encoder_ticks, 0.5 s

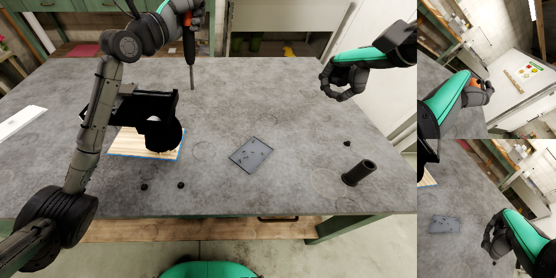R joints 58 80 -35 122 78 -72 24, 473 -288 280, 1 0 -100, 97 26 1, 0, tips 18 41 106, 19 51 107, 7 44 65, -10 42 57, -21 41 52. L joints 44 12 -20 106 48 -41 78, 595 -25 433, 16 -98 6, -98 -17 -5, 0, tips 36 -65 101, 20 -36 70, 6 -35 69, -9 -31 64, -22 -32 59. Torso joints 245. Base. Camera 136 0 532, 64 -1 -77, -1 -100 0
2707,2964,1644,3438,2936,1227,2323,0,18,41,106,19,51,107,7,44,65,-10,42,57,-21,41,52,2549,2182,1817,3254,2589,1580,2932,0,36,-65,101,20,-36,70,6,-35,69,-9,-31,64,-22,-32,59,245,0,0,2048

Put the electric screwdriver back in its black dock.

2705,2967,1645,3439,2938,1230,2323,0,18,43,104,20,49,106,7,44,65,-11,42,58,-21,41,52,2551,2183,1816,3256,2587,1576,2934,0,33,-70,99,22,-43,55,5,-44,55,-9,-41,55,-22,-42,48,245,-25,-96,2048
